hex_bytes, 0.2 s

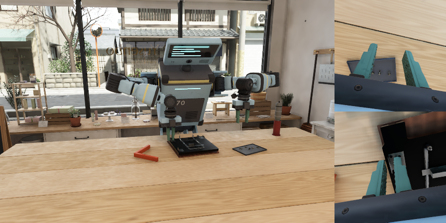R 14 399 1169, 0 100 -1, 97 0 25, 14. L 425 320 1226, 0 100 0, 99 0 15, 43. Base. Camera 1201, 0 21 98, 100 1 0

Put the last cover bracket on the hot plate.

800800800800800800E668008008008008008009C3800800800
